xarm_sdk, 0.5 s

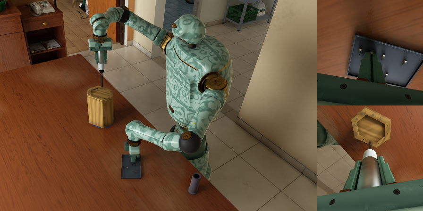R 500 -199 369, 0 0 -100, 99 -17 0, 31. L 458 197 16, 0 0 -100, 30 95 0, 2. Base. Camera 835 1080 1133, -38 -69 -62, -90 42 9
right.set_servo_cartesian([500.3, -199.0, 368.8, -179.8, -0.1, 80.1])
right.set_gripper_position(237)
left.set_servo_cartesian([457.5, 196.6, 16.2, 179.9, -0.2, 162.3])
left.set_gripper_position(17)
base.move(0.0, 0.0, 0.0)

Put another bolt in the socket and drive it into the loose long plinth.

right.set_servo_cartesian([499.0, -199.5, 358.4, -179.9, -0.1, 80.1])
right.set_gripper_position(0)
left.set_servo_cartesian([464.0, 184.9, 55.5, 186.2, -1.4, 168.5])
left.set_gripper_position(34)
